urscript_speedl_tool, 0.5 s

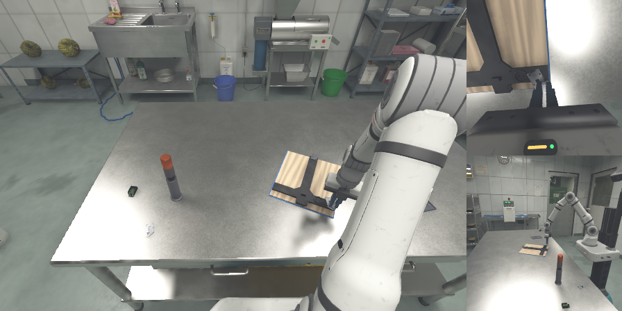R 363 676 468, -1 100 0, 91 1 -42, 7. Base. Head 0 43. Camera 731, 0 69 73, 100 0 0

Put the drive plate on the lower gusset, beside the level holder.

speedl(in_tool([0.001, 0.003, 0.023, 0.00, 0.00, 0.00]), a=5)
rq_move(255)
set_base([0.000, 0.000, 0.000])
set_head([0.00, 0.00])
